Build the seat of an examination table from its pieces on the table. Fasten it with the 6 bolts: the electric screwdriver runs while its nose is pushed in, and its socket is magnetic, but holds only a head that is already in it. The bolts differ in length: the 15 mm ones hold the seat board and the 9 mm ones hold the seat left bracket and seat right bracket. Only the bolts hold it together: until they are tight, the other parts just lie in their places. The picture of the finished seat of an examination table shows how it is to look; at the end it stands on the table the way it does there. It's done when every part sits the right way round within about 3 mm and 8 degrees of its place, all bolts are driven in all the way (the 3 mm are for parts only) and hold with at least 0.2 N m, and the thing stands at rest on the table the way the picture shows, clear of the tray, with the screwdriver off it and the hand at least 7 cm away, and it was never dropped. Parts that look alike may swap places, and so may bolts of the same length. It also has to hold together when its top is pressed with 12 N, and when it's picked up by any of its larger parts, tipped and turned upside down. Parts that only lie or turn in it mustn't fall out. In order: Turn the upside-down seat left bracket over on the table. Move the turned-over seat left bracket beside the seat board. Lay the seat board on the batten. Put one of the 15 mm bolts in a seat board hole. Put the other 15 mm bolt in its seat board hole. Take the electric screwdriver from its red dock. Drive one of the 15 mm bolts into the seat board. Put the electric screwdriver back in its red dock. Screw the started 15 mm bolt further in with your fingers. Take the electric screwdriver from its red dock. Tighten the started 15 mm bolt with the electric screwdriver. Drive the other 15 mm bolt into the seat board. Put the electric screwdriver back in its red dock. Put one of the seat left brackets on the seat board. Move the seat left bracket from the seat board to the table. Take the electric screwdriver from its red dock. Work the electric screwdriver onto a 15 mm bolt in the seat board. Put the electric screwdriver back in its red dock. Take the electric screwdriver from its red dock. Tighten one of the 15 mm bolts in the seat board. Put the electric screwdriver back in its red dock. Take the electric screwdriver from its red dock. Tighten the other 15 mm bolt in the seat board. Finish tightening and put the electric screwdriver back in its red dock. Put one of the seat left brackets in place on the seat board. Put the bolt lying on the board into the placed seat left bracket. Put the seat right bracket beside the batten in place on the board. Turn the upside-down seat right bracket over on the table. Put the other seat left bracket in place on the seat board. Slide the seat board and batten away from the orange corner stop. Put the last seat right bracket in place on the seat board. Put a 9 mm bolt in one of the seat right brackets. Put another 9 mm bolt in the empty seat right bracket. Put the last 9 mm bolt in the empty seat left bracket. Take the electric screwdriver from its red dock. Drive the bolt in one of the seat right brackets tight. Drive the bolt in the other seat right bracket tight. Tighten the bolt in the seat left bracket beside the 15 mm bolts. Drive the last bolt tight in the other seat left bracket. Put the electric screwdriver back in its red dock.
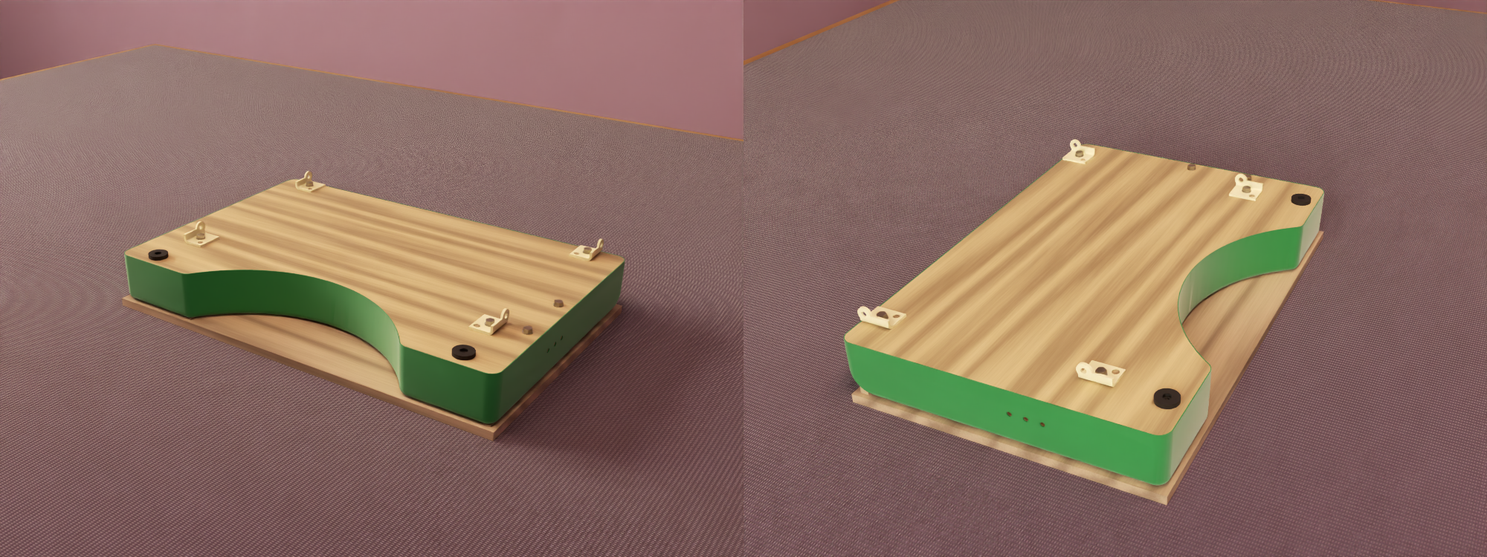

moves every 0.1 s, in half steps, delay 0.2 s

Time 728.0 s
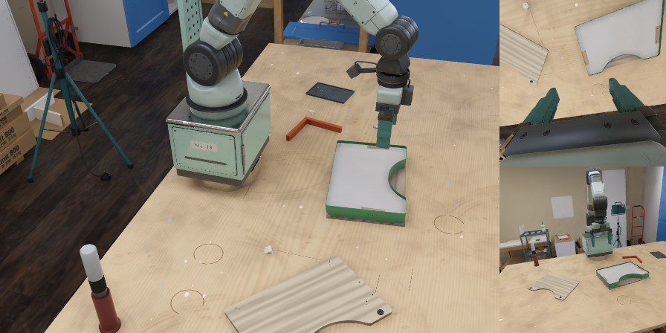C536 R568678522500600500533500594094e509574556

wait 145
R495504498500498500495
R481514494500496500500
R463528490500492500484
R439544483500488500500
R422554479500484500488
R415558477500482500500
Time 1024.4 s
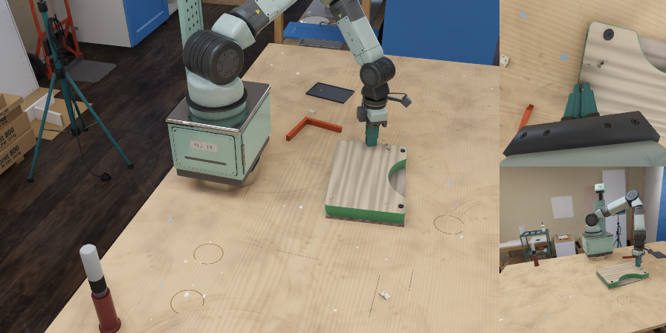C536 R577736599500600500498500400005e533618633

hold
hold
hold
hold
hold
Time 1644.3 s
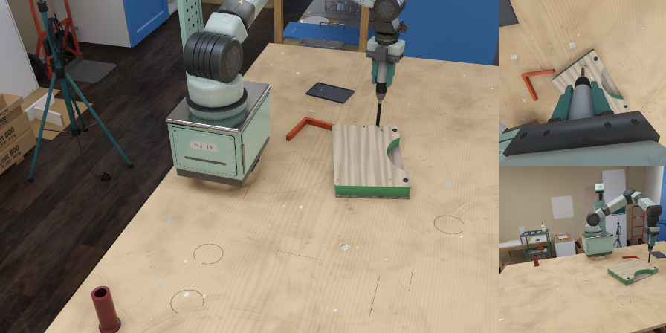C536 R585698620500600500587500450032e514611647

hold
hold
hold
hold
hold
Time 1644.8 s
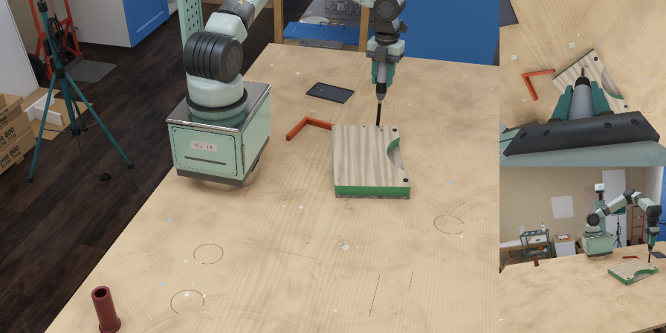C536 R585698620500600500587500450032e514611647

hold
hold
hold
hold
hold
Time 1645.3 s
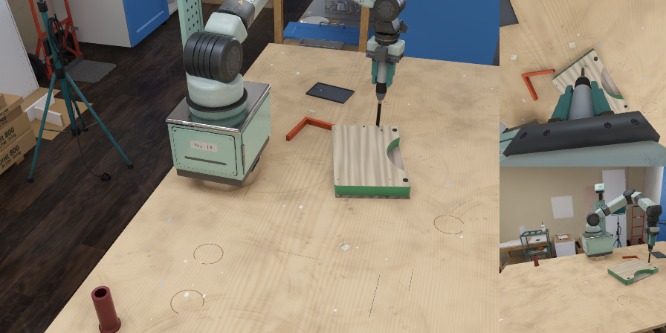C536 R585698620500600500587500450032e514611647

hold
hold
hold
hold
hold
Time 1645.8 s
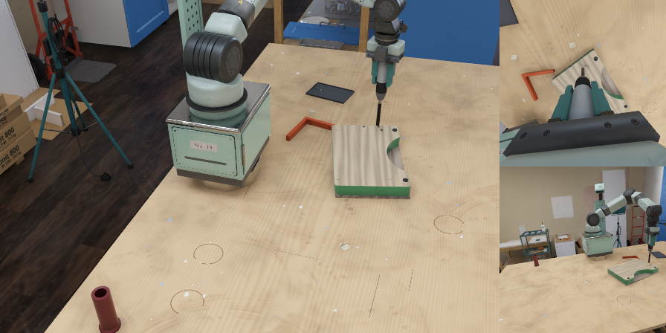C536 R585698620500600500587500450032e514611647

hold
hold
hold
hold
hold
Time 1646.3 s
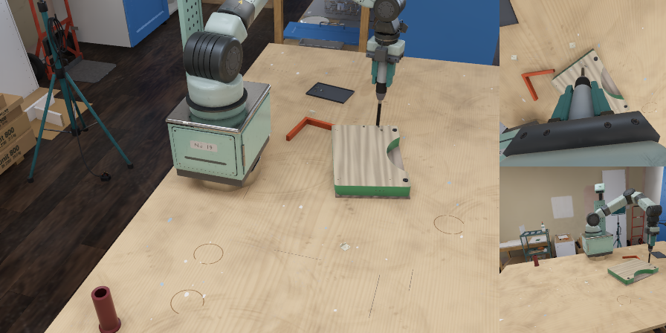C536 R585698620500600500587500450032e514611647

hold
hold
hold
hold
hold
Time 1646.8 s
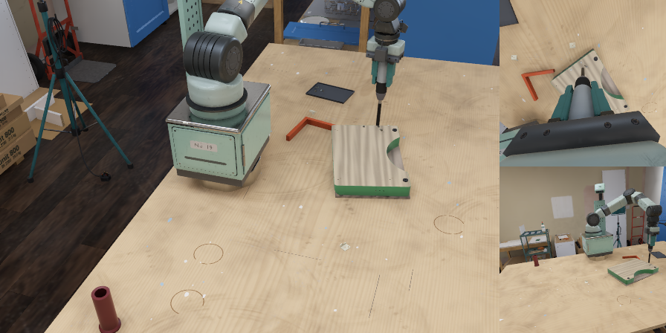C536 R585698620500600500587500450032e514611647

hold
hold
hold
hold
hold
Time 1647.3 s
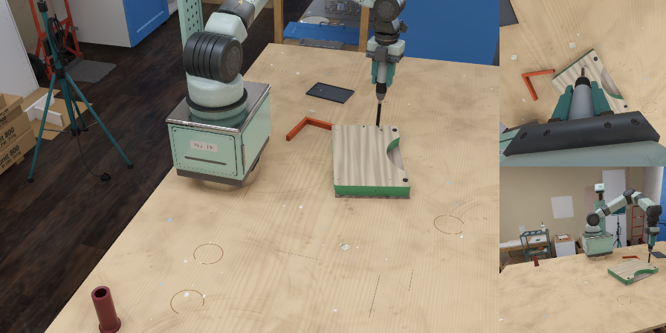C536 R585698620500600500587500450032e514611647

hold
hold
hold
hold
hold
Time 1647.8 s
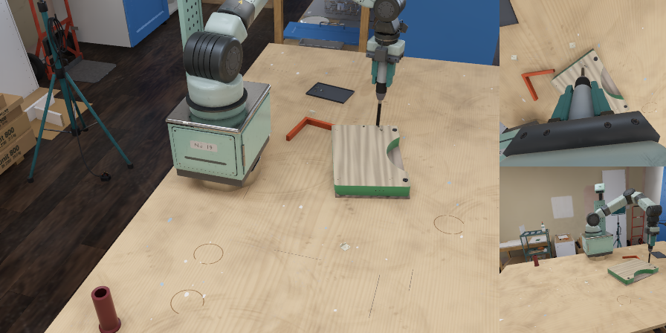C536 R585698620500600500587500450032e514611647

hold
hold
hold
hold
hold
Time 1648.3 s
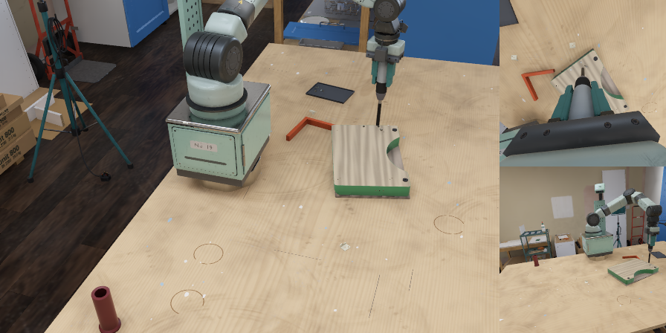C536 R585698620500600500587500450032e514611647

hold
hold
hold
hold
hold
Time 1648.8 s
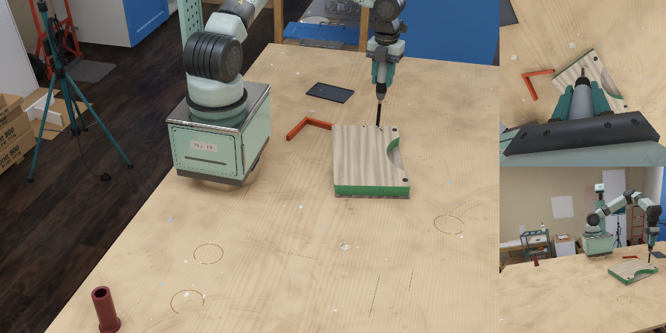C536 R585698620500600500587500450032e514611647

hold
hold
hold
hold
hold
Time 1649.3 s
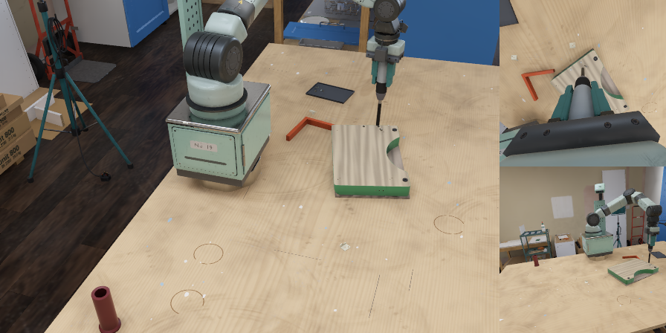C536 R585698620500600500587500450032e514611647

hold
hold
hold
hold
hold
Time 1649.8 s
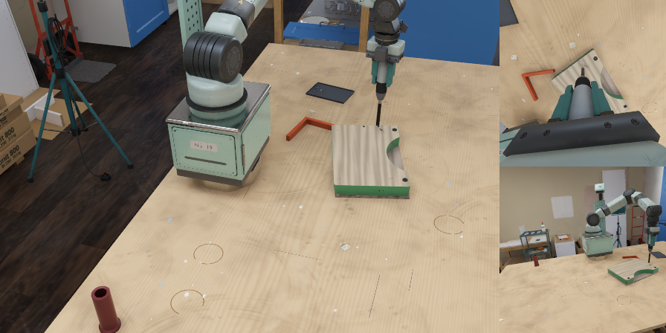C536 R585698620500600500587500450032e514611647

hold
hold
hold
hold
hold
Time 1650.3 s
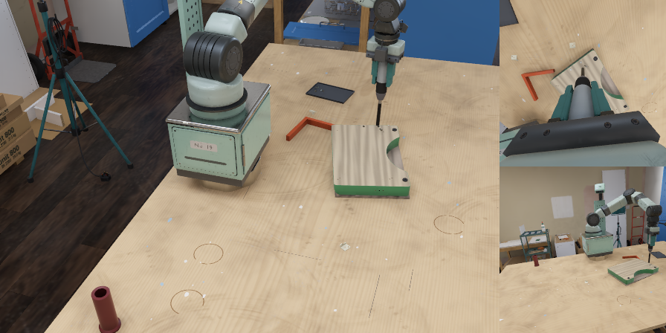C536 R585698620500600500587500450032e514611647

hold
hold
hold
hold
hold
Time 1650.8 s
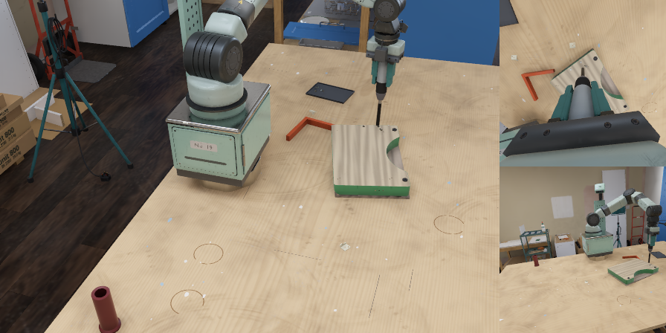C536 R585698620500600500587500450032e514611647

hold
hold
hold
hold
hold
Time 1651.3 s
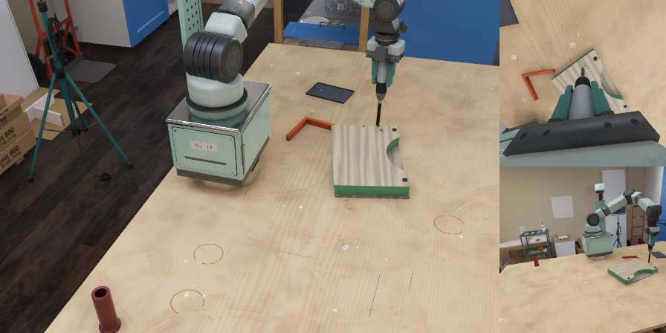C536 R585698620500600500587500450032e514611647

hold
hold
hold
hold
hold
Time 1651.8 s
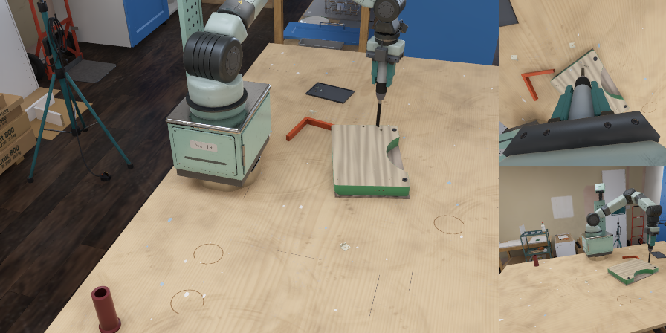C536 R585698620500600500587500450032e514611647

hold
hold
hold
hold
hold
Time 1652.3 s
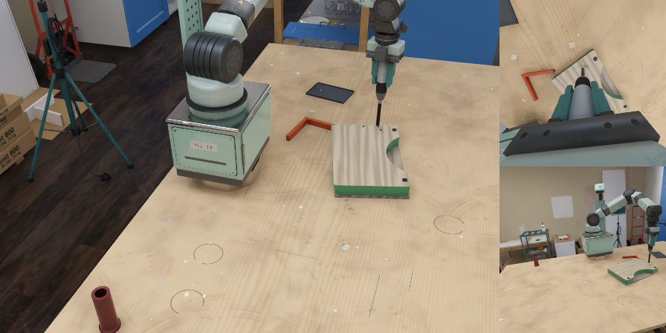C536 R585698620500600500587500450032e514611647

hold
hold
hold
hold
hold
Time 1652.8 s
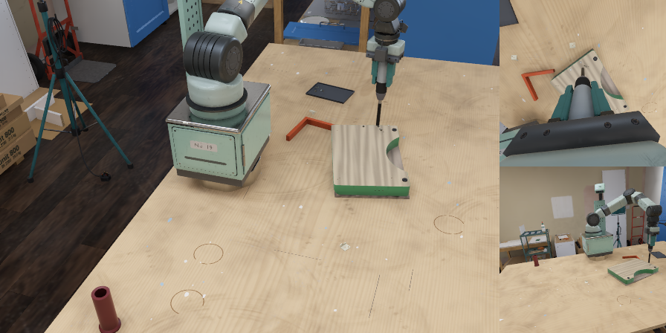C536 R585698620500600500587500450032e514611647

hold
hold
hold
hold
hold
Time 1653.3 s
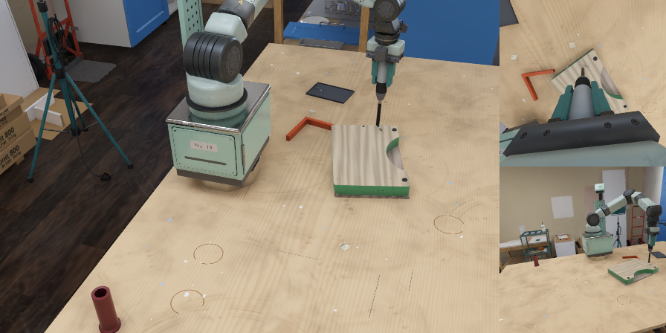C536 R585698620500600500587500450032e514611647

R502498499500492500500
R501500497500474500500
R500502494502462499500
R498504494502458499500
R499502496500466500500e502496495
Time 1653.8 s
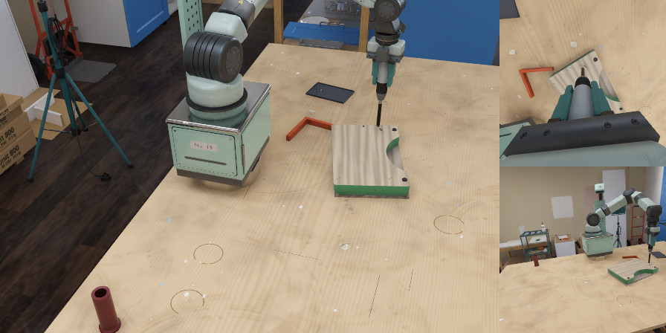C536 R585698619500600500593500464032e514610646

R499500498500482500500
hold
hold
hold
hold
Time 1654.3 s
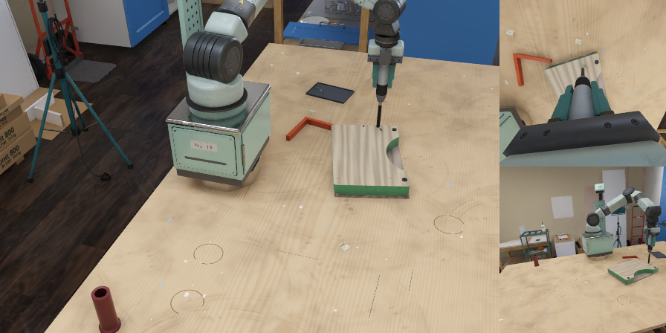C536 R585699619500600501598500479032e515609645

hold
hold
hold
hold
hold
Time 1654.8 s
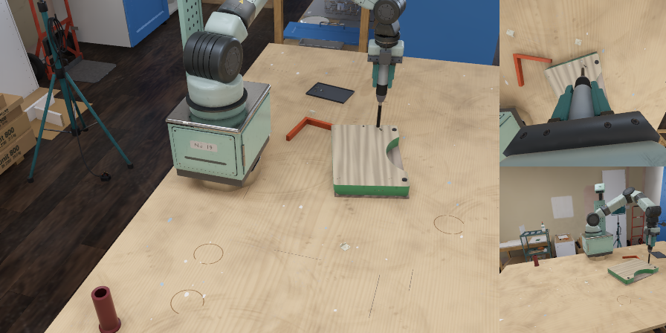C536 R585699619500600501598500479032e515609645

hold
hold
hold
hold
hold
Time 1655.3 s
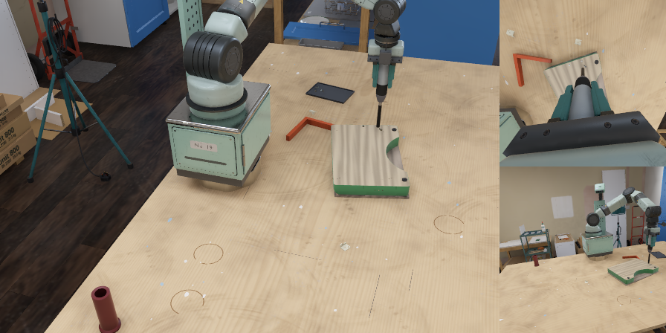C536 R585699619500600501598500479032e515609645

hold
hold
hold
hold
hold
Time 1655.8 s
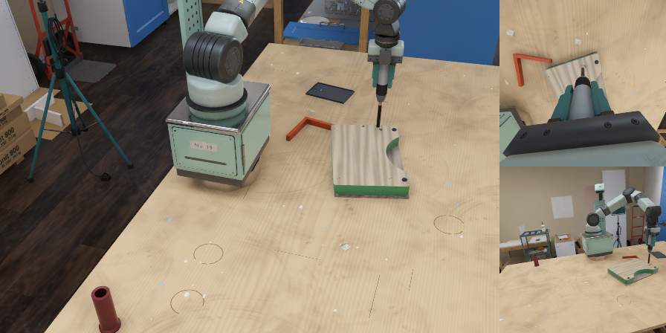C536 R585699619500600501598500479032e515609645

hold
hold
hold
hold
hold
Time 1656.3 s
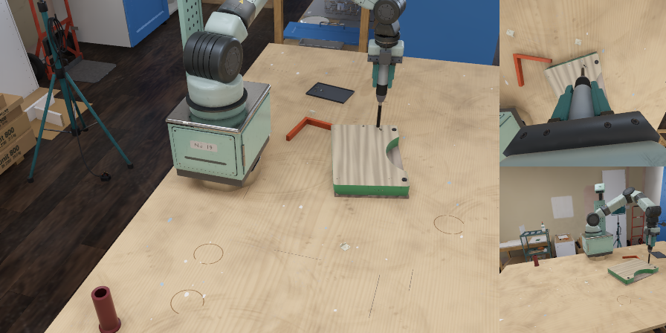C536 R585699619500600501598500479032e515609645

hold
hold
R501498502
hold
hold
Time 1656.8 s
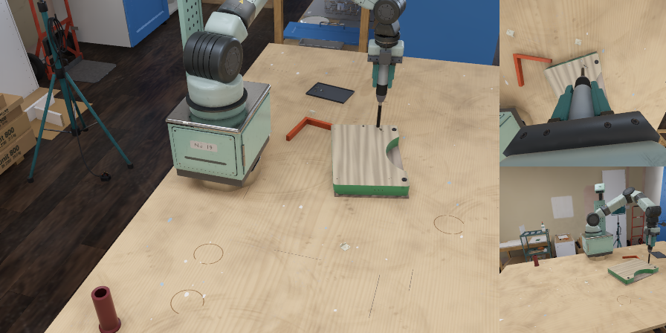C536 R585699619500600501598500479032e515609645

hold
hold
hold
hold
hold
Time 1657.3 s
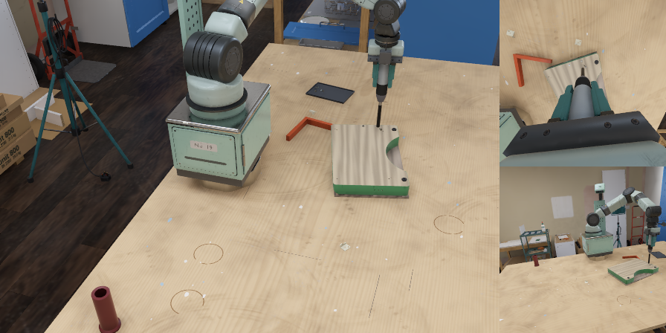C536 R585699619500600501598500479032e515609645

hold
hold
hold
hold
hold
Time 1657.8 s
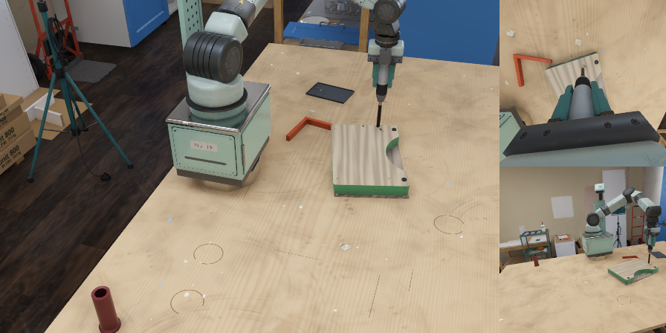C536 R585699619500600501598500479032e515609645

hold
hold
hold
hold
hold
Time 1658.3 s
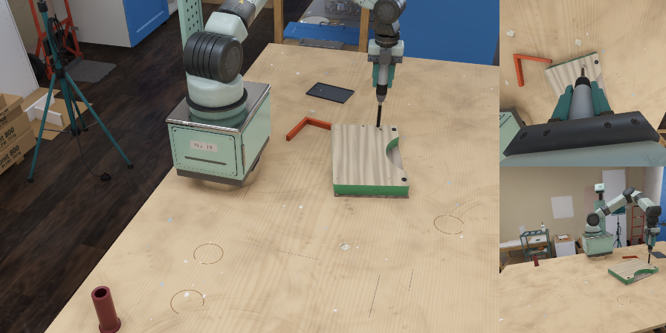C536 R585699619500600501598500479032e515609645

hold
R501498508
R502496516
R502496516
R503498508
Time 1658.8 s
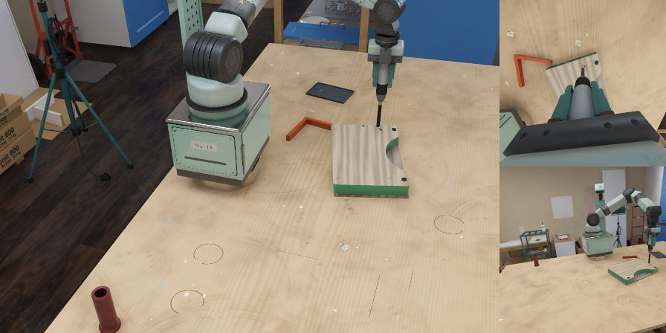C536 R585699621500600501598500479032e514609646

hold
hold
hold
hold
hold
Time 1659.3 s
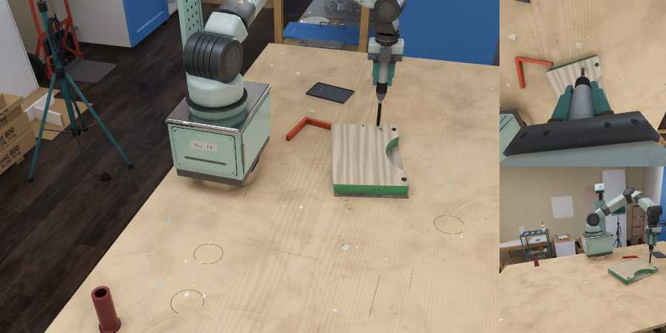C536 R586699622500600501598500479032e514609646

hold
hold
hold
hold
hold
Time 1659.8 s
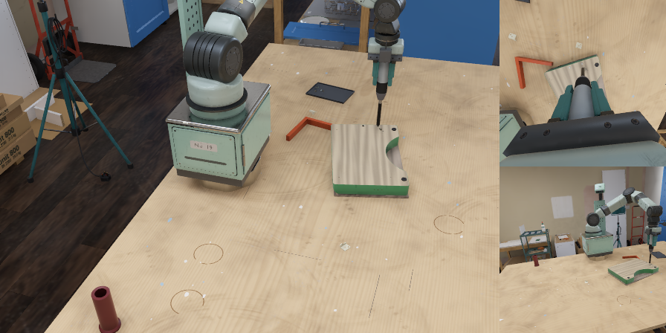C536 R586699622500600501598500479032e514609646

hold
hold
hold
hold
hold
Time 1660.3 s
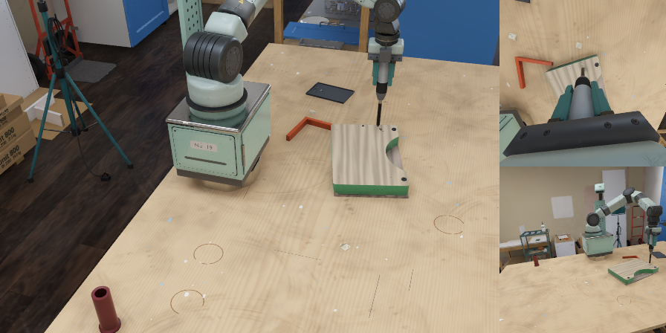C536 R586699622500600501598500479032e514609646

hold
hold
hold
R499498504
hold
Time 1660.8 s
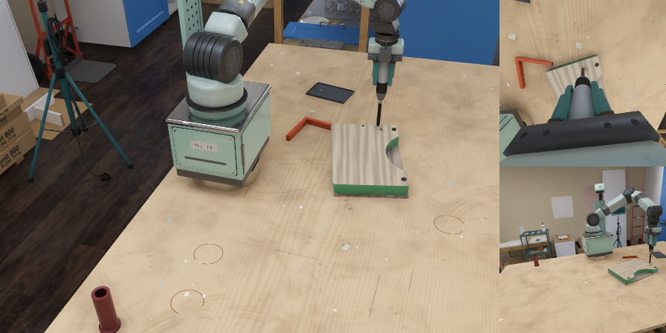C536 R586699622500600501598500479032e514609646

hold
hold
hold
hold
hold
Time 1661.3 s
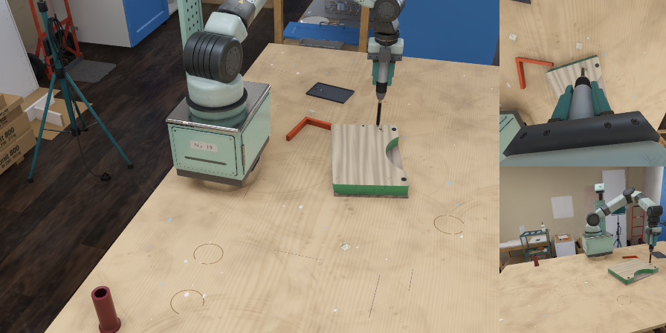C536 R586699622500600501598500479032e514610646

hold
hold
hold
hold
hold
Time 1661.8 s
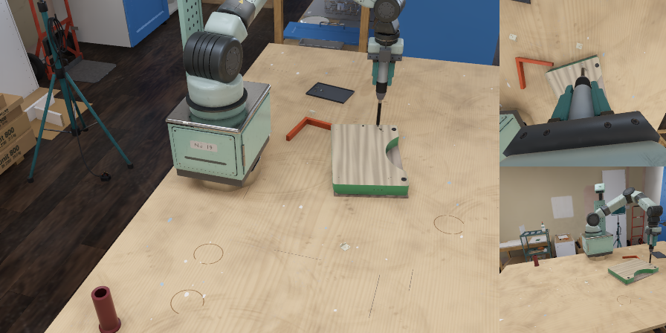C536 R586699622500600501598500479032e514610646

hold
hold
hold
hold
hold
